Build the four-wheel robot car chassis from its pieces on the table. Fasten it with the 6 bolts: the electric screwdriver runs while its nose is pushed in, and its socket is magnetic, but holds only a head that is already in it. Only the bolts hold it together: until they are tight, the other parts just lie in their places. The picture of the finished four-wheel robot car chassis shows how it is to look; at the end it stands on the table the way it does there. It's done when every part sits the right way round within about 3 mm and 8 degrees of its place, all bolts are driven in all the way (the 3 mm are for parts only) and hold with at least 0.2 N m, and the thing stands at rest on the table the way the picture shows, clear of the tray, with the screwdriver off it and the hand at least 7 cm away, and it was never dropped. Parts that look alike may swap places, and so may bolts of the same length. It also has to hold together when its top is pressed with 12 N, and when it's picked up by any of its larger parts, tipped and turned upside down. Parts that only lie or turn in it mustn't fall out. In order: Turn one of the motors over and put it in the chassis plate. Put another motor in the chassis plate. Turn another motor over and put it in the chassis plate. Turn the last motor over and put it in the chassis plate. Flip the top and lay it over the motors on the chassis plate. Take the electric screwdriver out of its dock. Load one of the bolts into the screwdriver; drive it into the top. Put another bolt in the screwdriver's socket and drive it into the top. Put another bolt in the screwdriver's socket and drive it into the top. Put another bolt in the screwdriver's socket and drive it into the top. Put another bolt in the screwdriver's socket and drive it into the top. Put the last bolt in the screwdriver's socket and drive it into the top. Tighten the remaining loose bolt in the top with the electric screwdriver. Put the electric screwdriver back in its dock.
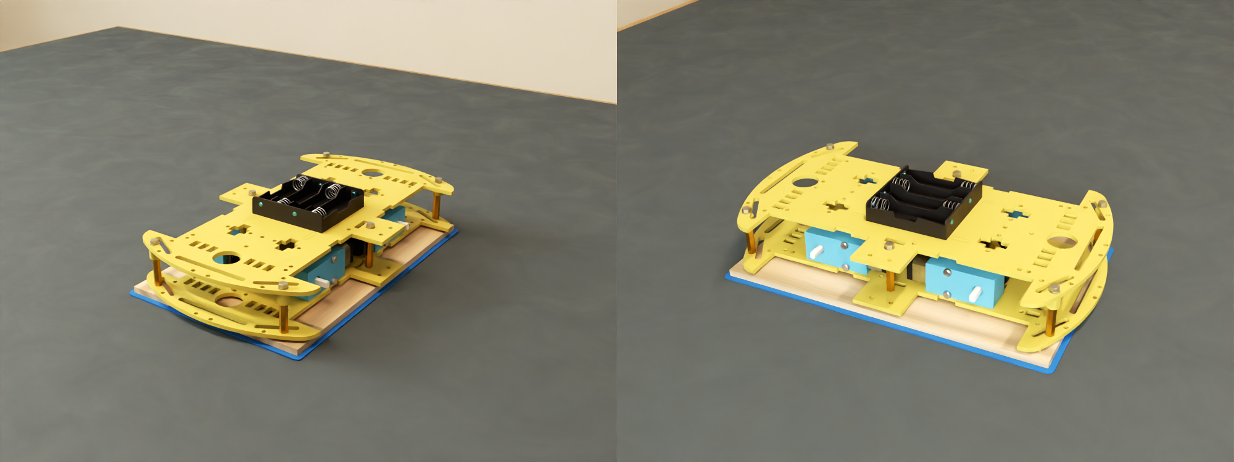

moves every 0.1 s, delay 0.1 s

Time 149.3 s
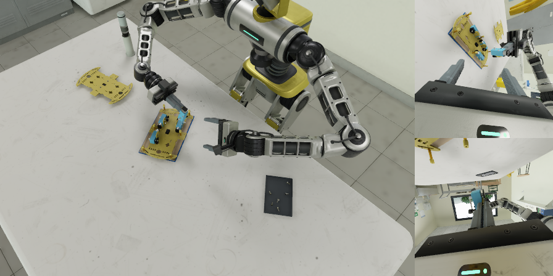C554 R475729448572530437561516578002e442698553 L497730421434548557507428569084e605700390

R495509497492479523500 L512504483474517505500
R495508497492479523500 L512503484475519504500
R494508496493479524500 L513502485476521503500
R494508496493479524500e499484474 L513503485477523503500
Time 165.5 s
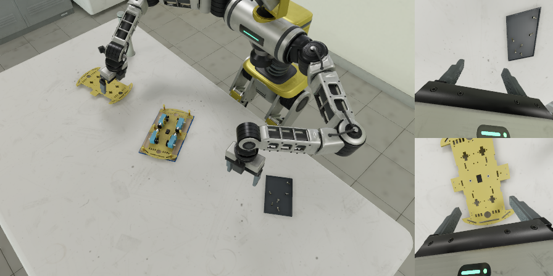C554 R396754509472594519556501583108e441678560 L525735381500600500582500443084e596691386

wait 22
R499504500
R498510500
R497516502501500500500
R496519503
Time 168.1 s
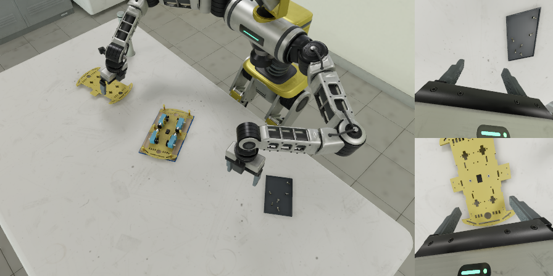C554 R395755509471594519556500583108e441679559 L525735381500600500582500442084e596691386

R496518504
R497515503500499500500
R497511502
R498508500
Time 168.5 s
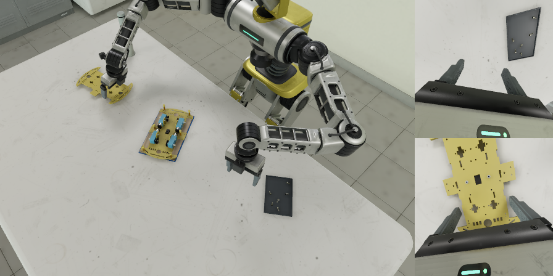C554 R394763510471594520556500583108e440682557 L525735381500600500582500442084e596691386

R499504500
hold
hold
hold
hold
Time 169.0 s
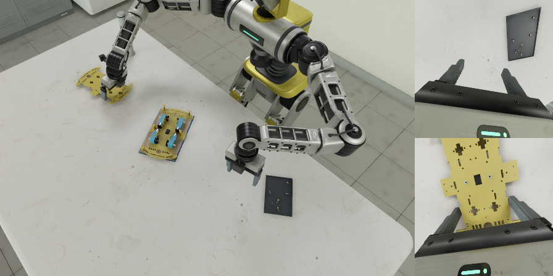C554 R393765510471594519556500583108e440683557 L525735381500600500582500442084e596691386

R500500500500500500460
R500500500500500500460
R500500500500500500490
R500500500500500500490
R500500500500500500490
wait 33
R500498500 L499499502501499501500
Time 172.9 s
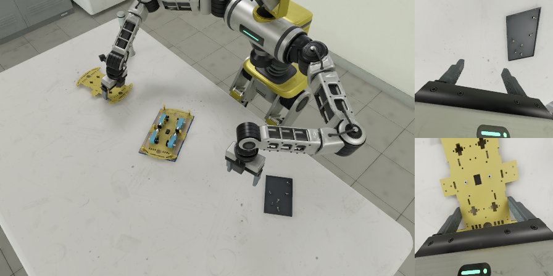C554 R393765510471594520555500583098e440683557 L525735381500600500582500442084e596691386

R501495500 L498498505503497501500
R501488499 L496496510507493502500
R502481498e500489502 L492493516512489503500
R503475496 L489489522517485504500
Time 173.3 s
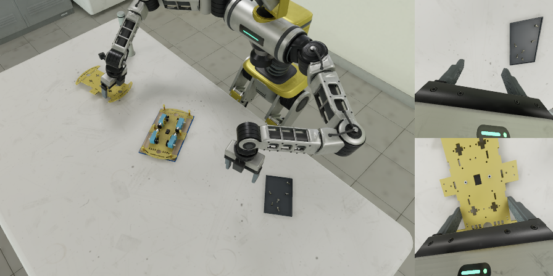C554 R393762510471594519556500583098e440682558 L524734384498600507586506449084e596691386

R504470496 L486486527520482505500
R504468496 L484485530522480505500
R504466496 L483484530523480505500
R508467494500500499500 L483485530523480506500
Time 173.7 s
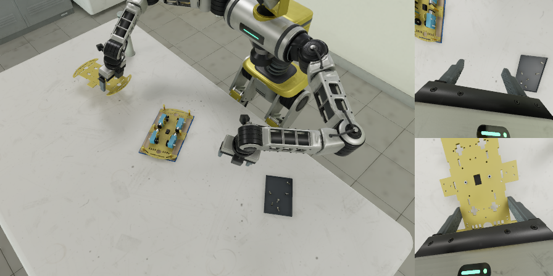C554 R395747508471594519556500583098e441675560 L517727397484591538595524483084e596692386

R514469490499500498500 L484485528523479506500
R521473484498500496500 L483484527523479506500
R529477478497500495500 L482483527523480506500
R534479473497500494500 L481483527523480506500
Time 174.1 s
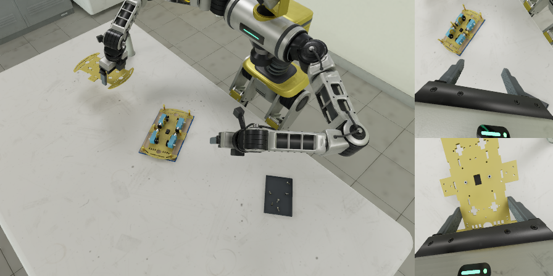C554 R402736503475595517556500583098e441672560 L511721408464575556593531518084e600694387

R537480471496500493500e500489487 L482483527523480506500
R538480470496500493500 L482483526523480506500e516503504
R539480471496500493500 L482482525523480506500
R540480471496499493500 L482481523523479506500
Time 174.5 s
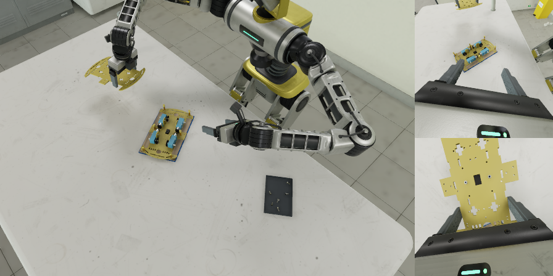C554 R418727490485598511556499583098e441668555 L503714420441550563580525554084e606696389

R540481471496499493500 L484483523522480506500
R539481469495500492500 L484485522520481505500
R539481468495500492500 L481488519518484504500
R538481468496500493500e502490477 L480492517514488504500
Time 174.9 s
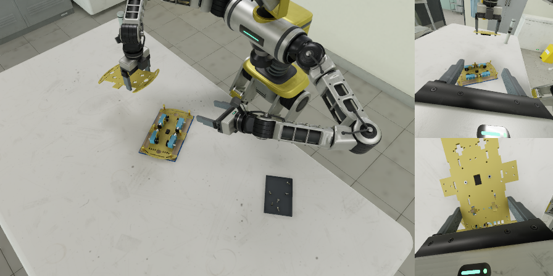C554 R435719477496600504555499583098e441665548 L496707430421527555559509580084e611696390

R538481469495500493500 L482496514508492503500
R536482471494499491500 L486499512504496502500
R533486474493499487500 L490501509
R529488476491500484500 L494501505
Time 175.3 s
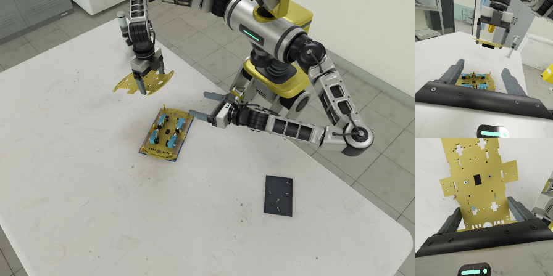C554 R452711462511599495554498584098e442662537 L489706436415517550551501586084e605698389

R524489480488500481500
R520490484486499479500e496513508
R519490487486499478500 L500501500
R519490487486499477500
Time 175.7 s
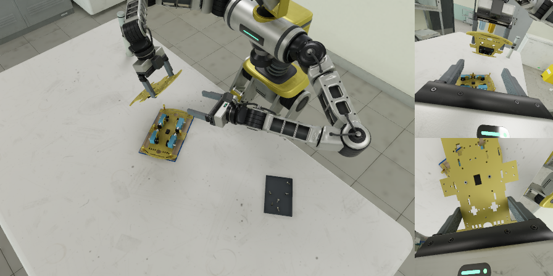C554 R461707455536591479553499585098e441666538 L488706436415517550551501586084e604698389

R518490487486499477500
R518489486486499477500
R519488486486500477500
R519488486486500476500
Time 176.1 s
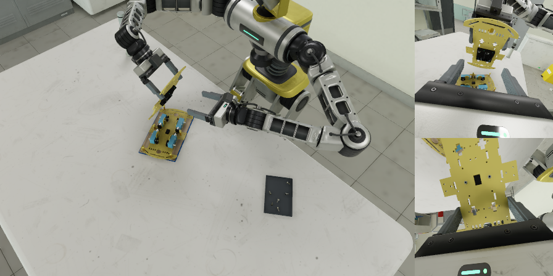C554 R470702448566563460552499586098e439678541 L488706436415517550551501586084e604698389

R517487487486499476500
R515487488487499478500
R514488490488499481500
R511491492490500485500
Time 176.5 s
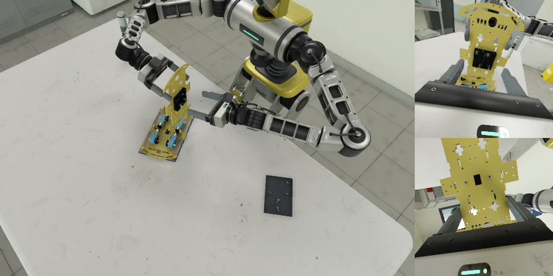C554 R476697444581534452551500586098e440687541 L488706436415518550551501586084e604698389

R507494495494500489500
R504496498496500493500
hold
hold
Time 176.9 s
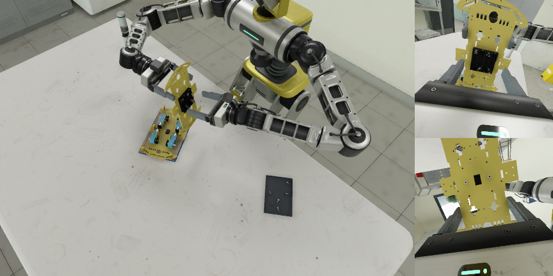C554 R479694442585517450551501586098e441695540 L488706436415518550551501586084e604698389

hold
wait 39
L499500501500500500490
L495501503
L491502505500500499495
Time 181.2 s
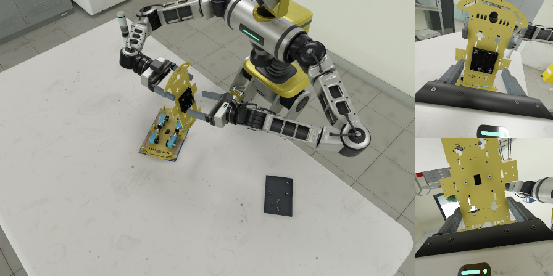C554 R479695442585518450551501586098e441695540 L488706437415518550551501586074e603698388

L487503507
L486503507
L487503506
L490502505
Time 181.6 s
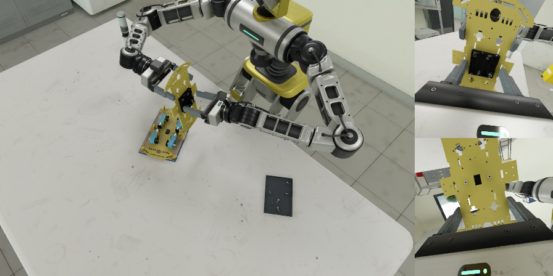C554 R479695442585518450551501586098e441695540 L483707439415518550551501586072e597698387

L492501504
L494500502
hold
hold
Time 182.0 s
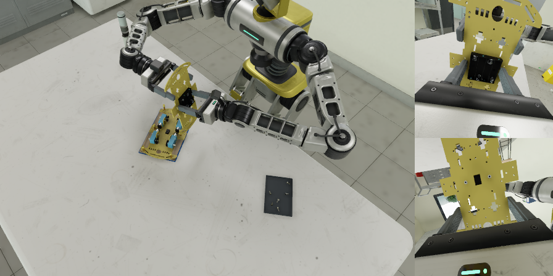C554 R479695442585518450551501586098e441695540 L479708441415518550551501586072e593697386

hold
hold
L500500500500501500460
L500500500500501500460
L500501500500500500460
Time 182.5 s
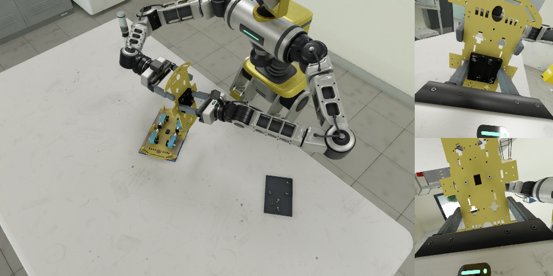C554 R479694442584518449551501586098e441695540 L479708441416518551551501586063e592698387

L500501500500500500490
L500500500500500500490
L500500500500500500490
hold
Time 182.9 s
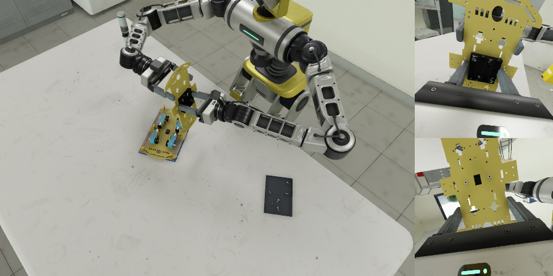C554 R479695442584518450551501586098e441695540 L479708441415518550551501586063e592698387

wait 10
R500500501500499500514
hold
hold
hold
hold
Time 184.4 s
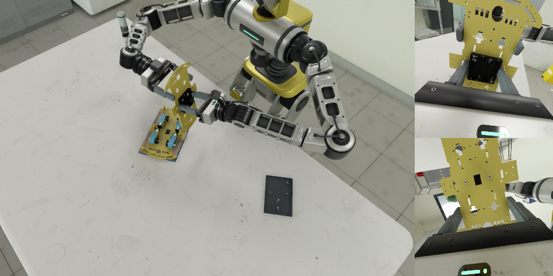C554 R479695442585518450551501586098e441695540 L479708441415518550551501586063e593698387

hold
R500500500
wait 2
R499500500
R497500500e499496500
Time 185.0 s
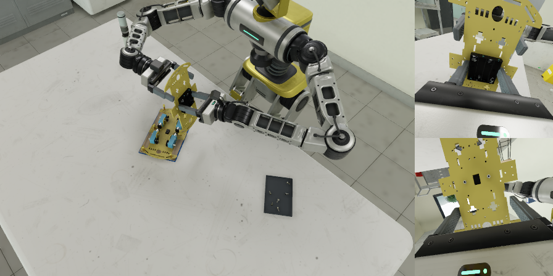C554 R479695442585518450550501586110e441695540 L479708441416518550551501586063e593698387

R492499503
R486498508
R479498514500499501500
R474500518500498503500
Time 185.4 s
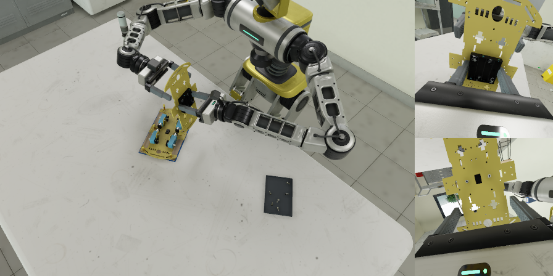C554 R475694443585518450550501586110e440694541 L479708441416518550551501586063e592698387

R472506523501495509500
R473513526501492515500
R475522530501489520500 L502500499
R476529534501486525500 L505500497
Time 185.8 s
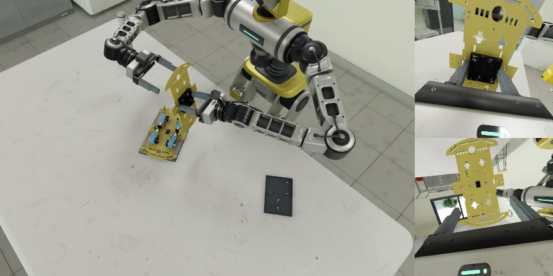C554 R464697453585529456544506590110e440691545 L479708441416518550551501586063e592698387

R475531535501485528500e498485507 L508500496501499497500
R473530533501484529500 L509501495503498494500
R471530533501484529500 L507505496505496489500
R471530533501484529500 L504510498506495485500e499481497
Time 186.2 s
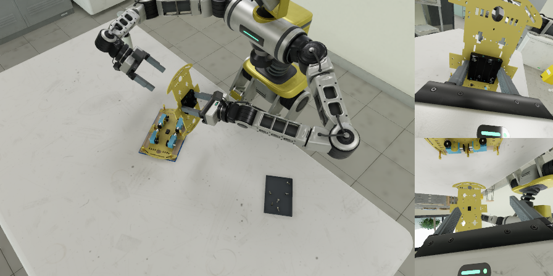C554 R453709468575561475519517597110e439685548 L482708439416521549550497587063e596697386

R471529535502484529500 L500514500507493481500
R471527535502485529500 L497516501509491477500
R471529535501485529500 L495518501509490476500
R471529533501485528500 L494517502509490476500
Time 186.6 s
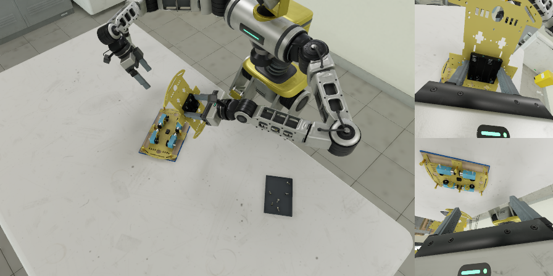C554 R441722483546588491488516598110e440682555 L482714439419539544537475589063e593691385

R474526529501486526500 L495517502509489476500
R478521525501488523500 L496517503508488477500
R484515520501491517500 L497517503507487478500e473494499
R488509514501494511500e504500513 L497517503506485478500
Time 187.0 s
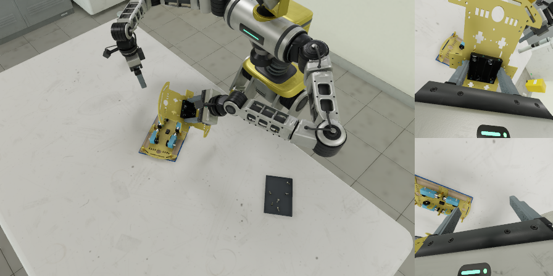C554 R430733496510599499464505593110e443682566 L480721440431561538510456589063e582691385

R493504507501497506500 L497517502505484478500
R498500502500499502500 L496516502504483479500
L496517502503483479500
L496515503503482480500
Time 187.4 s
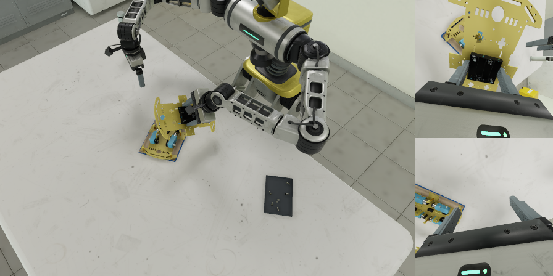C554 R427735500499600500458499591110e444682570 L479729441446579529474452584063e569688386

L497515503502481481500
L498515502501481481500
L498516502499480482500
L497515502497479483500
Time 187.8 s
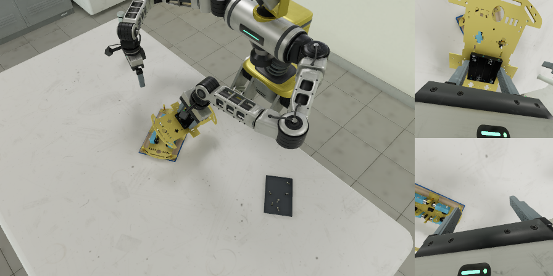C554 R427735500500600500458500591110e444682570 L477736442467593517436465568063e552686392

L497515502496479484500
L498514503496479484500
L499513503497481485500
L499510502497483487500
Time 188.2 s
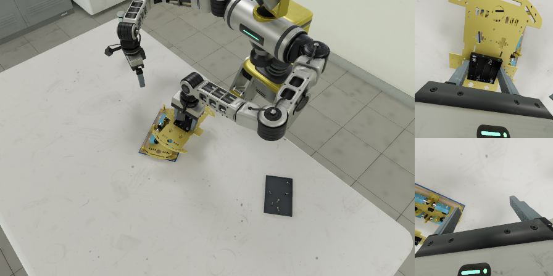C554 R427735500500600500458500591110e444682570 L476743443488599504412487545063e540685399

L499508501498487490500
L499505501498492494500
L499503501499496497500
hold
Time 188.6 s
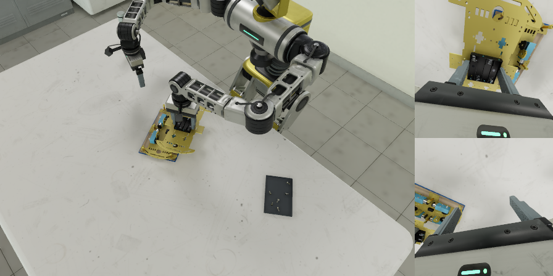C554 R427735500500600500458500591110e444682570 L476746444500600500405500530063e535686403

hold
hold
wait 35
L498500500
L492502502
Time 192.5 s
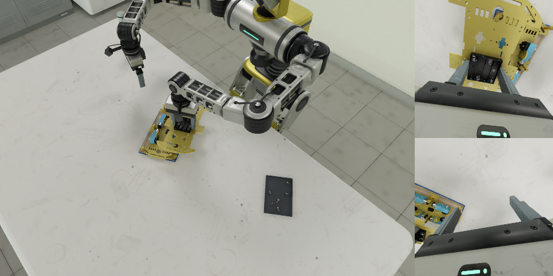C554 R427735500500600500458500591110e444682570 L476746444501600500404501529063e535686404

L484504504500500499500
L476505506
L471505507500500498500
L470506508
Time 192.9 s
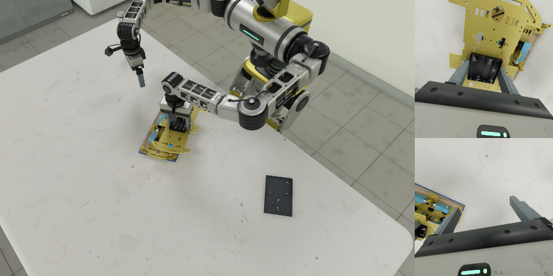C554 R427735500500600500458500591110e444682570 L468748446502600500404502529063e527687412

L474508508499500499500
L483510505
L491510503
L496506501
